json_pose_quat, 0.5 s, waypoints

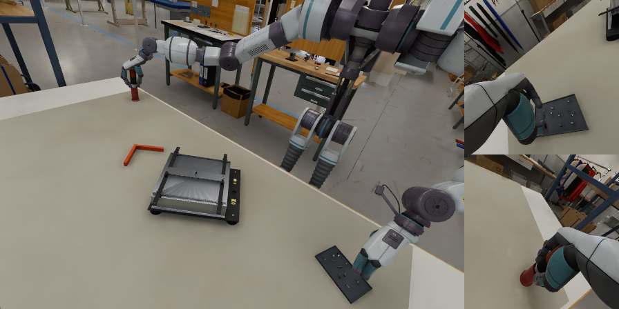R 373 -1037 102, 1 0 -100, 77 -64 0, 23, tips 22 34 153, 34 76 154, 8 79 154. L 548 339 65, 0 0 -100, -99 17 0, 1, tips 24 -42 133, 27 -74 136, 9 -54 92. Base. Camera 1074 167 652, -68 -42 -60, -61 78 15
{"right": {"position": [0.373, -1.037, 0.102], "rotation": [0.001, 0.906, 0.422, 0.003], "gripper": 0.023, "thumb": [0.022, 0.034, 0.153], "index": [0.034, 0.076, 0.154], "middle": [0.008, 0.079, 0.154]}, "left": {"position": [0.548, 0.339, 0.065], "rotation": [0.003, -0.645, 0.764, 0.001], "gripper": 0.001, "thumb": [0.024, -0.042, 0.133], "index": [0.027, -0.074, 0.136], "middle": [0.009, -0.054, 0.092]}, "base": [0.000, 0.000, 0.000]}

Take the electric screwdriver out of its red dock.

{"right": {"position": [0.372, -1.037, 0.107], "rotation": [0.000, 0.906, 0.423, 0.002], "gripper": 0.008, "thumb": [0.024, 0.058, 0.146], "index": [0.032, 0.063, 0.150], "middle": [0.008, 0.066, 0.150]}, "left": {"position": [0.548, 0.339, 0.066], "gripper": 0.002, "middle": [0.009, -0.054, 0.093]}}
